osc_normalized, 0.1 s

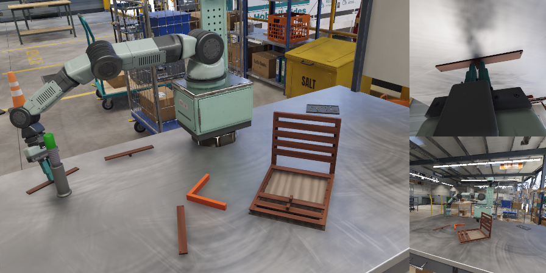R -14 -640 22, 31 14 -94, -39 92 1, 10. Camera 1164 -625 656, -80 40 -44, 47 88 -6

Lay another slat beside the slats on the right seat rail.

[0.000, 0.000, 0.000, 0.000, 0.000, 0.000, 0.86]
